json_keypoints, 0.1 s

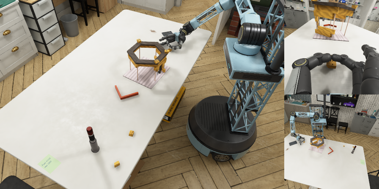R 547 -291 43, 52 83 -22, 85 -51 8, 0, tips 0 -13 158, 30 100 174, 0 9 160, -30 106 172. Base. Camera 581 1306 1154, 9 -67 -73, -99 -13 0
{"arm": {"points": [484.8, -390.5, 69.5, 538.3, -286.3, 41.8, 555.4, -296.5, 43.3], "thumb": [0.0, -13.1, 158.0], "index": [30.3, 99.6, 173.7], "middle": [0.0, 9.3, 160.3], "ring": [-30.3, 106.0, 171.5]}, "base": [0.0, 0.0, 0.000]}

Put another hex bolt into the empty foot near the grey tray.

{"arm": {"points": [489.5, -389.0, 68.3, 543.0, -284.7, 40.6, 560.2, -295.1, 42.1], "thumb": [0.0, -10.2, 156.1], "index": [30.3, 99.6, 173.6], "middle": [0.0, 4.4, 157.5], "ring": [-30.3, 111.4, 168.3]}, "base": [0.0, -0.1, 0.000]}
